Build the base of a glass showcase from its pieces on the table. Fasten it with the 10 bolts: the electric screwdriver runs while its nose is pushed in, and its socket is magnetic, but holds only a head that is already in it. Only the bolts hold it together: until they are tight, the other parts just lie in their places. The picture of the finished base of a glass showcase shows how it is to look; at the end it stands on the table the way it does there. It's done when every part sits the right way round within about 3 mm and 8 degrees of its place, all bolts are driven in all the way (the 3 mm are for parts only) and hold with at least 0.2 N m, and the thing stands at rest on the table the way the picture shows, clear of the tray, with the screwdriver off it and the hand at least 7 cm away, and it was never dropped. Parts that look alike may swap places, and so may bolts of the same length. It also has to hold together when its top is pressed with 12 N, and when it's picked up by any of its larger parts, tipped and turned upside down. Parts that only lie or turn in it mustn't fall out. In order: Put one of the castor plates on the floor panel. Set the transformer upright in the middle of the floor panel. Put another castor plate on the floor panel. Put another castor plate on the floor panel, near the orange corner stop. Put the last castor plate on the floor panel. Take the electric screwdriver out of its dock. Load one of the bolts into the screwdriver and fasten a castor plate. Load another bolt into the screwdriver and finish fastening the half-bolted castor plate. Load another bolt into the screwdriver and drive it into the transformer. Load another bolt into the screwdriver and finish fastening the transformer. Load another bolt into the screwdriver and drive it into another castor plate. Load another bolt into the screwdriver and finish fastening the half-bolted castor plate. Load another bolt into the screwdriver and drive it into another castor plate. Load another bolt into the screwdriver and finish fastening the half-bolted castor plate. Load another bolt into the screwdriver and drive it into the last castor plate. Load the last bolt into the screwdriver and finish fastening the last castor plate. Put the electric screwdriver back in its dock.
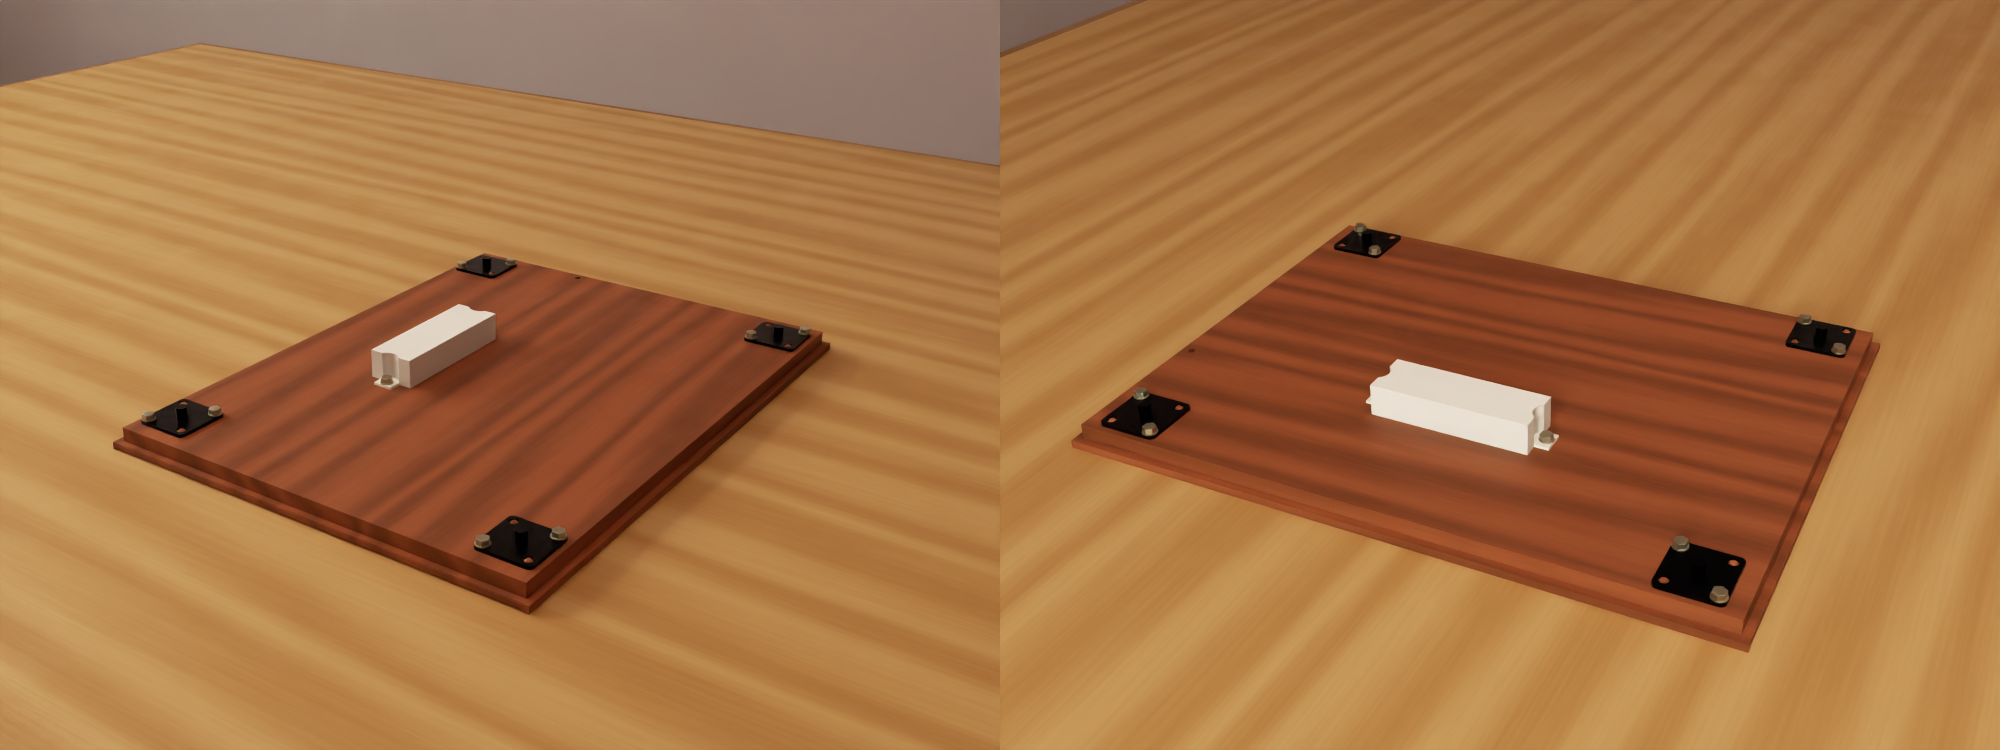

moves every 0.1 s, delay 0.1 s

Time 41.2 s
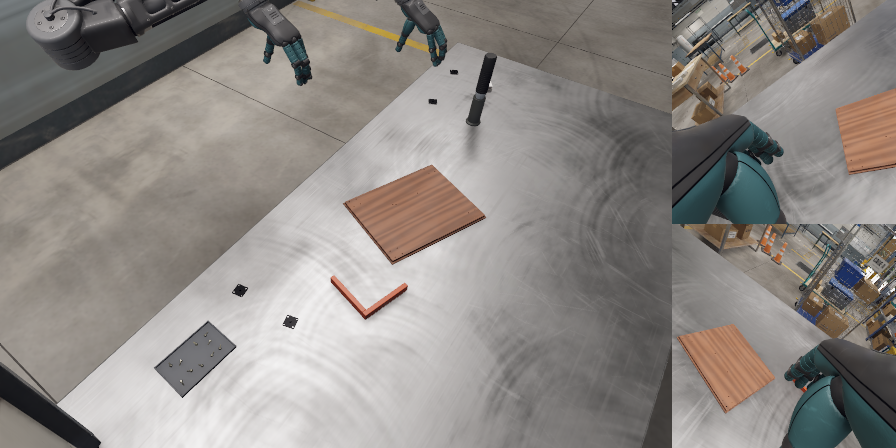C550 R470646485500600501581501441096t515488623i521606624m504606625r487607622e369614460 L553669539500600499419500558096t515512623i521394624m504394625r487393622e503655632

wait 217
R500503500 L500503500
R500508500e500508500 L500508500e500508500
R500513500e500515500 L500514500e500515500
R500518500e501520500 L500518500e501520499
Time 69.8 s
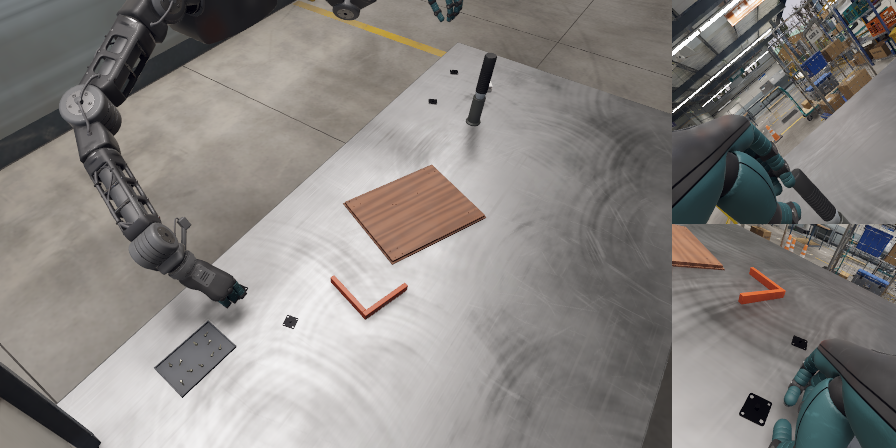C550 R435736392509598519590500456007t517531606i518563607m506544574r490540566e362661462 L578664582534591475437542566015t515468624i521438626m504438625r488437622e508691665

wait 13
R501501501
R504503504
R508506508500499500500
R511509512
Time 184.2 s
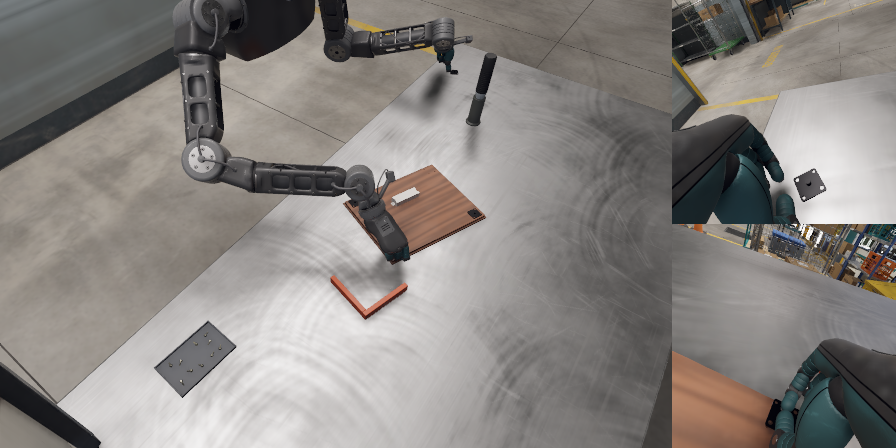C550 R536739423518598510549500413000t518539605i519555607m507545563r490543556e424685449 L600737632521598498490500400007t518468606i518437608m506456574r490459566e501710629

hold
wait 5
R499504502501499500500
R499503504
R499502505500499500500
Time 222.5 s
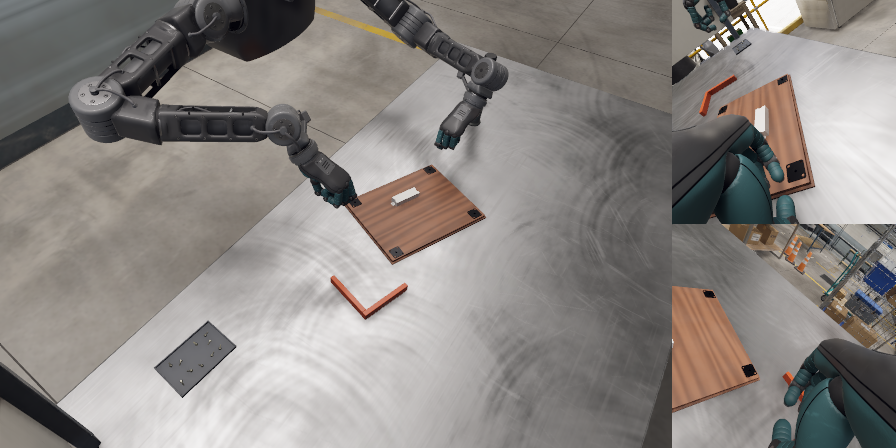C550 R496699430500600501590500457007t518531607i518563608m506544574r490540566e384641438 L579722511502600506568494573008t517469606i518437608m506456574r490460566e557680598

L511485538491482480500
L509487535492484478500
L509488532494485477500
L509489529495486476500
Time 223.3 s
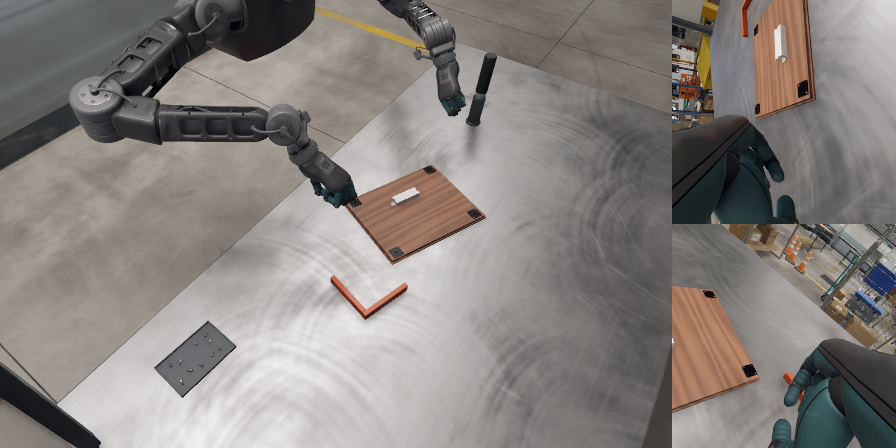C550 R496699431500600501590500457007t518531607i518563608m506544574r490540566e384641438 L590711538564577503519480596008t517469606i518437608m506456574r490460566e550679645

L507498522501488473500e481510514
L507499520502489473500
L507500519503490473500
L506500517504491475500
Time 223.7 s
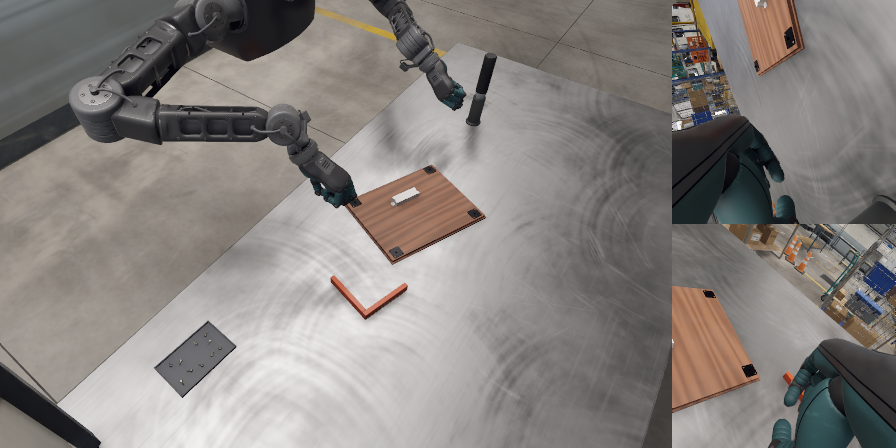C550 R496699431500600500590500457007t518531607i518563608m506544574r490540566e384641438 L593709547586548517495476597008t517469606i518437608m506456574r490460566e542682651

L506500515504492479500
L505501511503494485500
L503502507502496490500
L502501504501498494500
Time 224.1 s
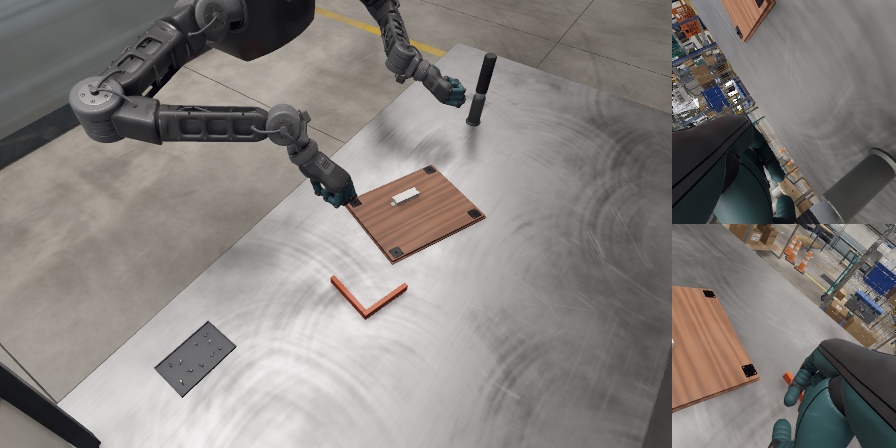C550 R496699431500600500590500457007t518531607i518563608m506544574r490540566e384641438 L596709553593523527478475594008t517469607i518437608m506456574r490460566e537686652

L501500501501499498500
L500500500
hold
hold
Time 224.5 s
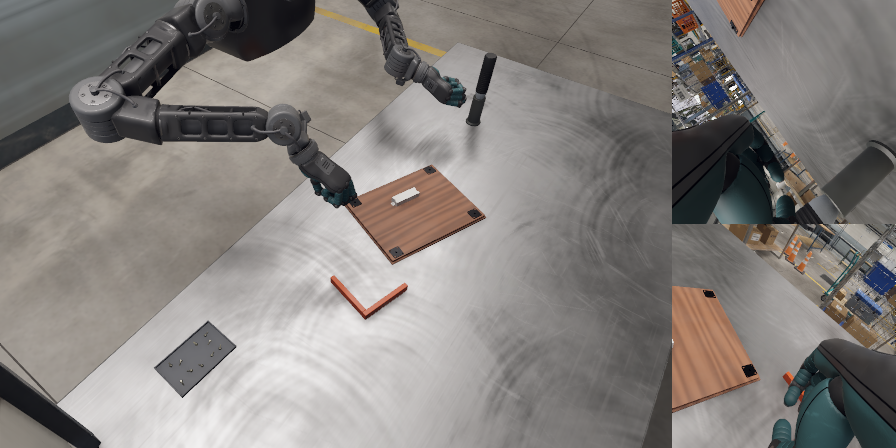C550 R496699431500600500590500457007t518531607i518563608m506544574r490540566e384641438 L596709554594519529476475594008t517469606i518437608m506456574r490460566e536687652

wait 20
Lt501501503i499497504m500500502
Lt501511512i499486514m499499517r500502510
Lt501527518i500470517m498481539r499493535
Lt500533513i502467510m498448545r498467552
Lt498530504i505475501m499446531r498440542
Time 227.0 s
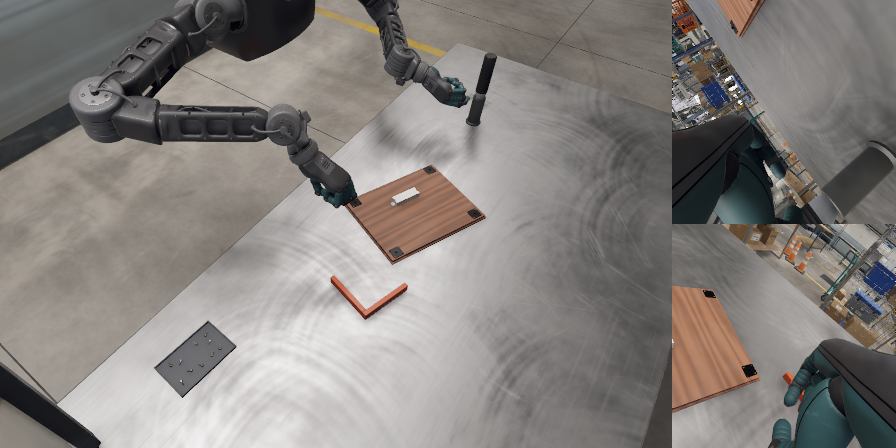C550 R496699431500600500590500457007t518531607i518563608m506544574r490540566e384641438 L596709554594519529476475594030t518482620i516420623m505454595r490462581e536687652

Lt497517499m500459510r499447519
Lt497508498i502495499m500481500
Lr500486498
Li500499500r500492499
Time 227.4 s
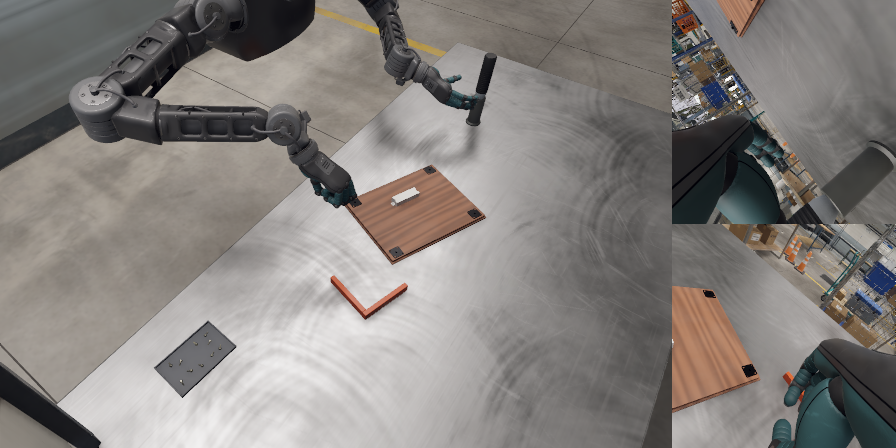C550 R496699431500600500590500457007t518531607i518563608m506544574r490540566e384641438 L596709554594519529476475594096t516511623i521395624m504396626r488401623e536687652

L501501501
L504502502
L509503504
L516504506
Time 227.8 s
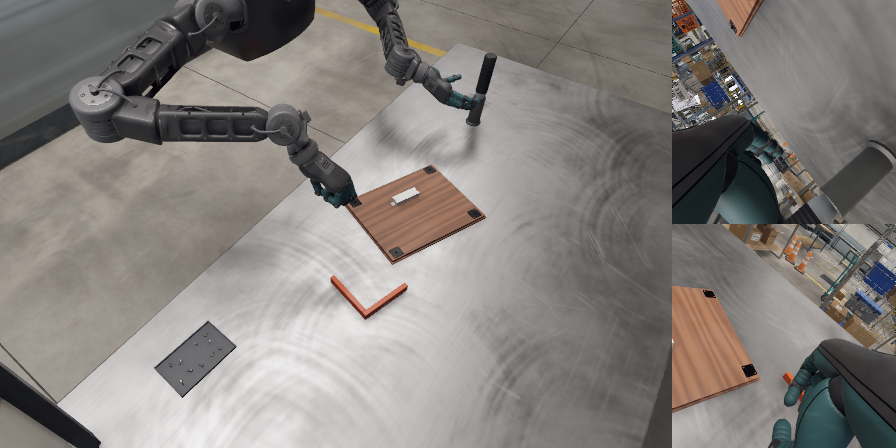C550 R496699431500600500590500457007t518531607i518563608m506544574r490540566e384641438 L596709554594519529476475594096t515512623i521394624m504394625r488393622e536686652

L522504508
L528503510
L532502512
L535502513
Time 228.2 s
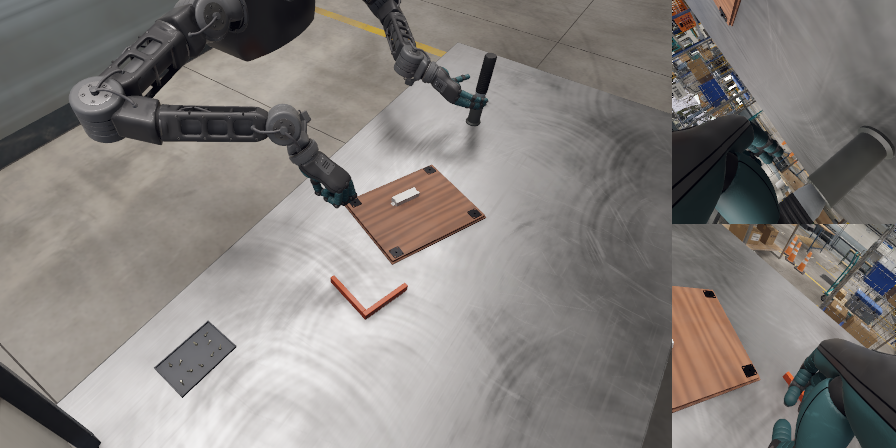C550 R496699431500600500590500457007t518531607i518563608m506544574r490540566e384641438 L605711558594519529476475594096t515512623i521394624m504394625r488393622e538684654

L534502512
L531501510
L527500508
L520500507
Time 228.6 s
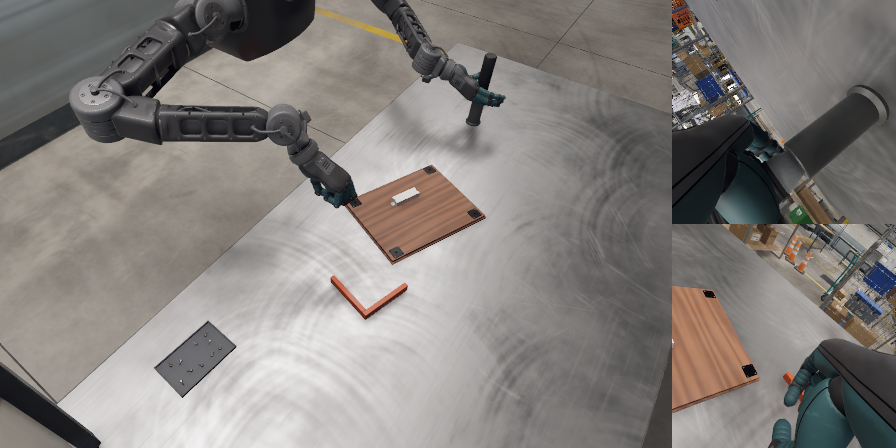C550 R496699431500600500590500457007t518531607i518563608m506544574r490540566e384641438 L619711563594519529476475594096t515512623i521394624m504394625r488393622e541680655

L514500505
L508499503
L505499502
L504499502
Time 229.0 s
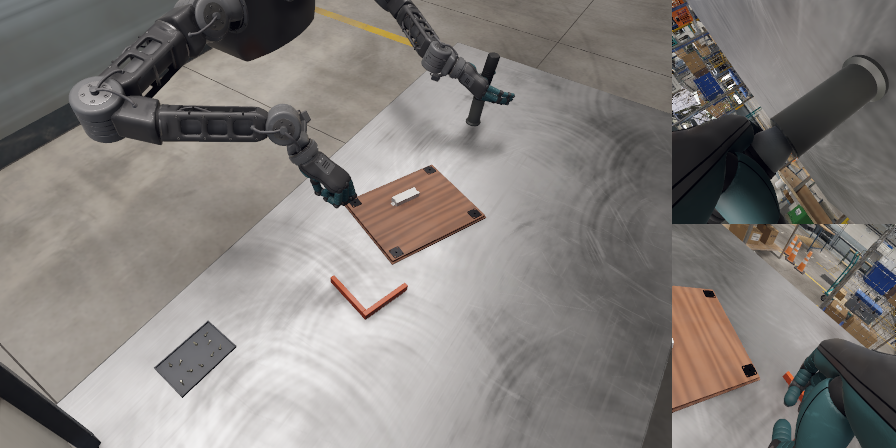C550 R496699430500600500590500457007t518531607i518563608m506544574r490540566e384641438 L626711564594520529476475594096t515512623i521394624m504394625r488393622e542678656

hold
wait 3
Lt501499500i500503501
Lt505489503i500527503m500512501r500504500
Lt512466503i500558487m501541492r500528499
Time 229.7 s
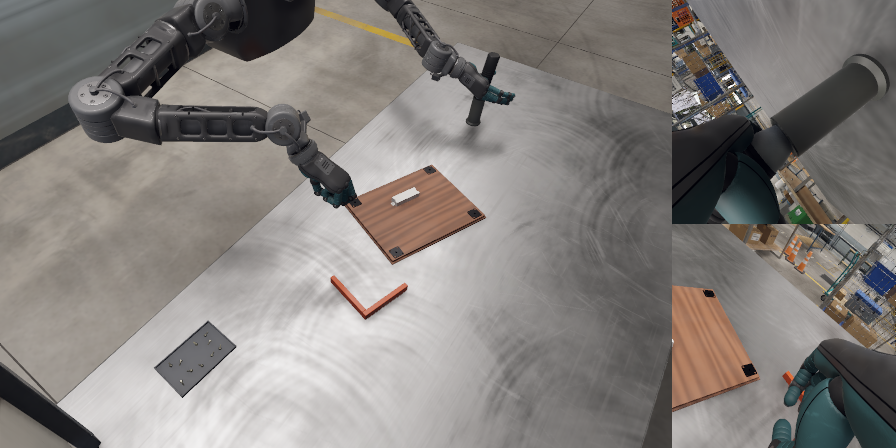C550 R496699430500600500590500457007t518531607i518563608m506544574r490540566e384641438 L626711564594520529477475594096t515512623i521395624m504394625r488393622e543678656

Lt516441492i499561456m501561464r501565474
Lt512439479i499532442m501549444r502561448
Lt507464482i500505458r501534444
Lt502482487i500497483m500504476r501505464
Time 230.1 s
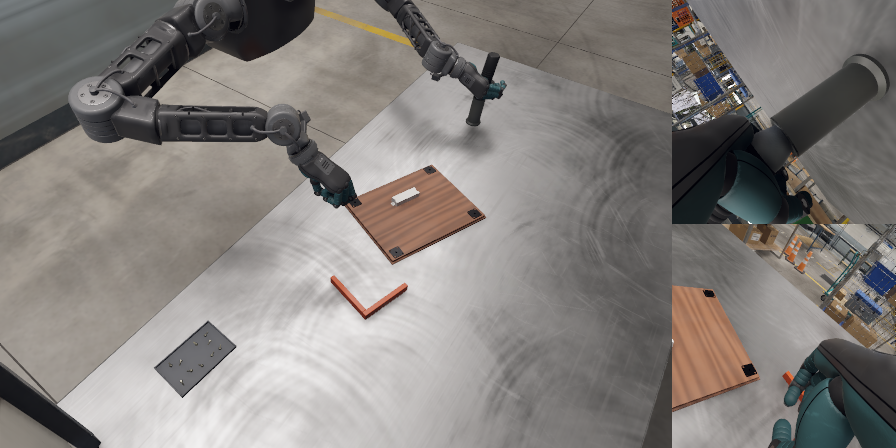C550 R496699430500600500590500457007t518531607i518563608m506544574r490540566e384641438 L626711564594520529476475594000t529466623i520461595m505450602r489447609e543678656

Lt502490491i500497487m500500486
Lt500490491m500499487r501497485
Lt499493493i501495487m501498486r501496484
Lt500493494i501495485m501497485r501496483
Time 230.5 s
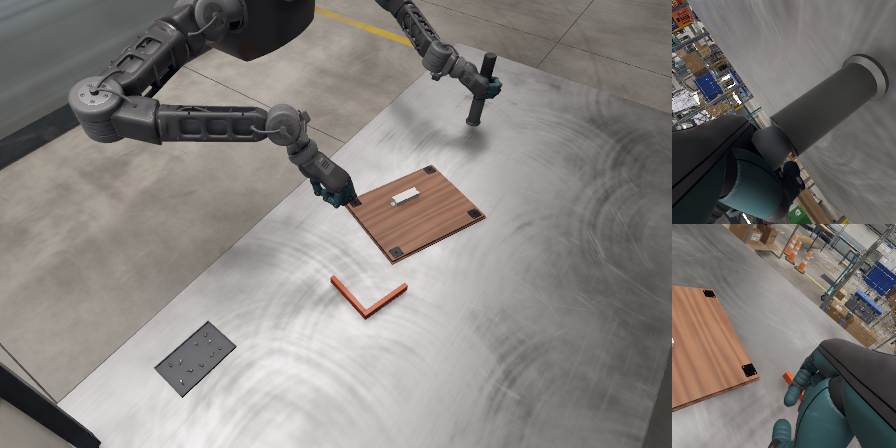C550 R496699430500600500590500457007t518531607i518563608m506544574r490540566e384641438 L626711565594520529477475594000t534441605i520462576m505462575r490465572e543678656

L503499501500499499500t501493494i501494485m500496484r500495482
Lt501492495i501493484m500496483r500494481
Lt501492495i501493484m500495483
Lt500492495i501493483m500493484r500493480
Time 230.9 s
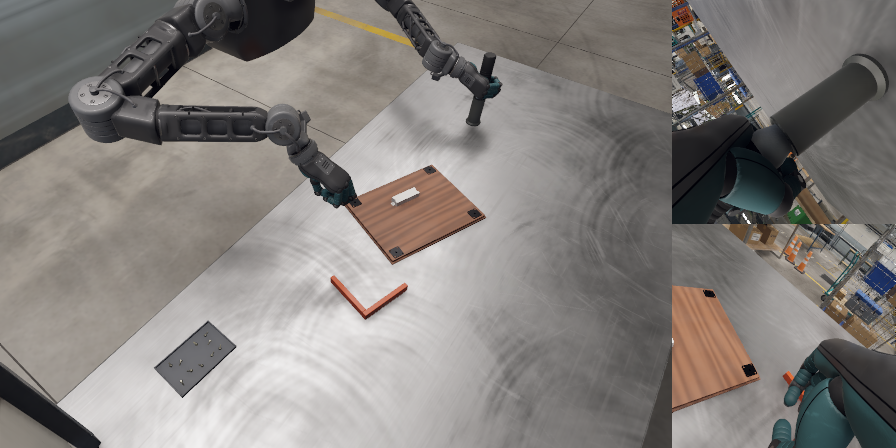C550 R496699431500600500590500457007t518531607i518563608m506544574r490540566e384641438 L626711565594520529476475594000t534439602i520462575m505462574r490465571e543678656

Lt500491495m500493483
Lt500490495i501493483m500493482r500493479
Li501493482
Lt499489494r500493478
L503499501m501493481
Lt499488494i501494481r501493477
Lt499488493m501493480r501492479
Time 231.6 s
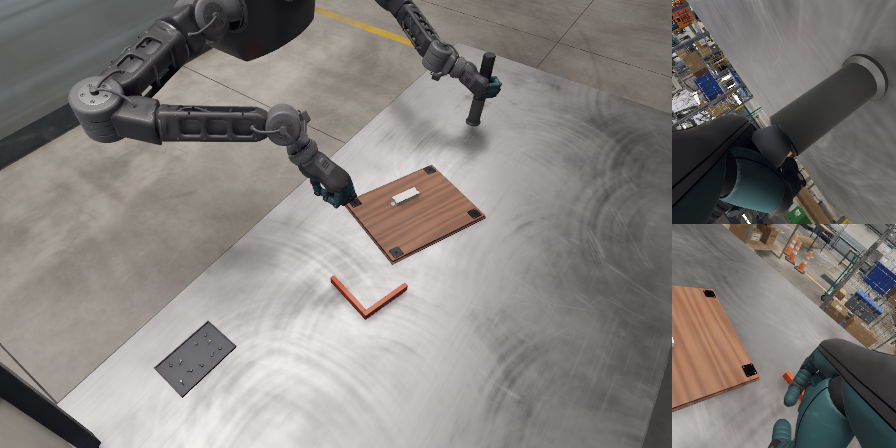C550 R496699431500600500590500457007t518531607i518563608m506544574r490540566e384641438 L626711565594520529477475594000t535438603i520463575m505463574r490466570e543678656

Lt499487493r501492478
Lm500493479r500493476
Li500494480r500492477
Lt498487491m500493479r500492476
Lr500491477
Li501494480m501494478
Lt499487491i501494479
hold
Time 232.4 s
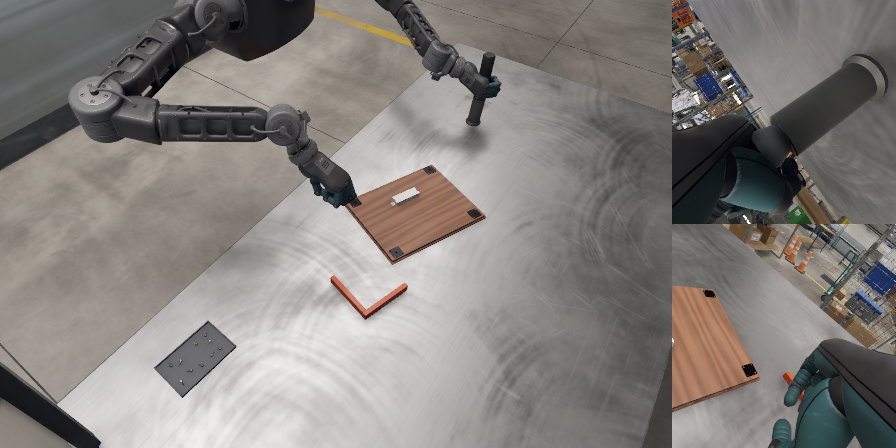C550 R496699431500600500590500457007t518531607i518563608m506544574r490540566e384641438 L626711565594520529477475594000t534438604i520463574m505463573r491467570e543678656

Lm500493477
Li501494479
Li501494478
hold
Lm501493477
hold
Lt498488492
hold
hold
hold
Lt499488493
hold
Lm500493477
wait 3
L503497501
L503493501t498488493
L503486501
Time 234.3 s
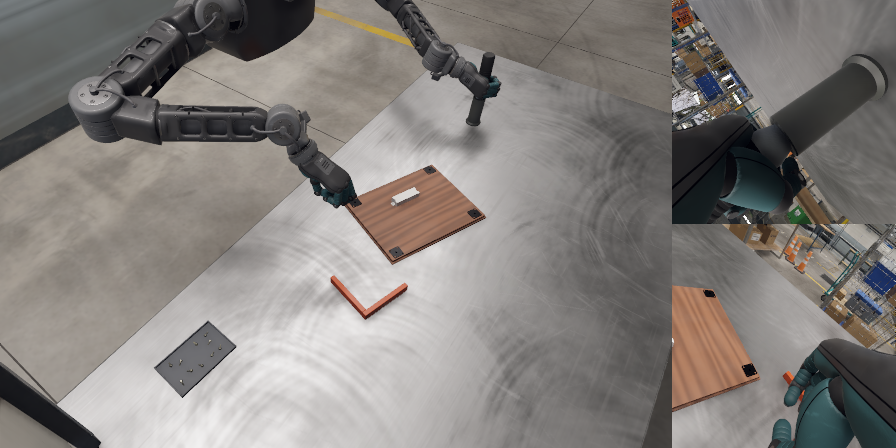C550 R496699430500600500590500457007t518531607i518563608m506544574r490540566e384641438 L626711565594520529477475594000t535438604i520464574m505464573r491468569e543678656

L502479501
L500473501
L499469501e508483506
L499467500
